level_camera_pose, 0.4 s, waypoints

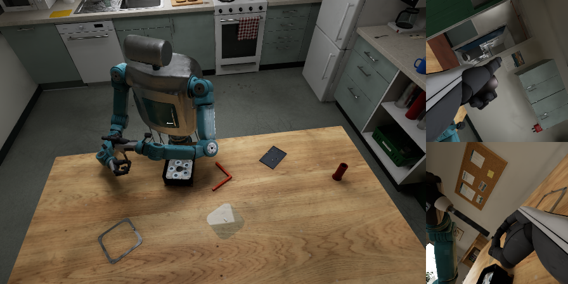R -437 994 736, 98 -20 2, 1 -3 -100, 0, tips 18 41 106, 19 53 108, 7 45 63. L -480 785 780, -62 -33 71, 77 -7 64, 0, tips 66 -95 79, 21 -31 69, 5 -32 60. Base. Camera 1902, -2 75 67, 100 3 0
R391749434598480502501497400000t500500500i500500500m500500500 L380696445438467571577493564000t500500500i500500500m500500500 B500500500

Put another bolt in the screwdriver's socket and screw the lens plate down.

R390747434599489501501499400000t502514492i504483485m500499501 L380696445438468572577493563000t499500501i501499496m501498498
